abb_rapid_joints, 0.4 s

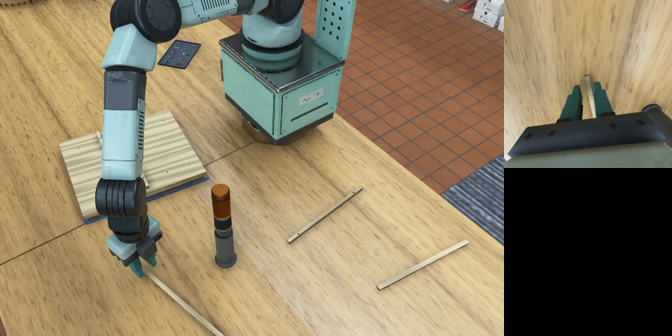R joints -10 72 30 73 -42 46 -53, 523 235 37, -1 0 -100, -97 -25 0, 24. Camera 645 818 912, -39 -57 -73, -82 57 -1
MoveAbsJ [-10.0,71.8,30.5,72.9,-41.5,46.3,-52.6], vmax, fine, tool0;
g_MoveTo 24.3;

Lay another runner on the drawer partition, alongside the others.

MoveAbsJ [-9.5,72.4,31.4,72.8,-43.0,46.5,-51.8], vmax, fine, tool0;
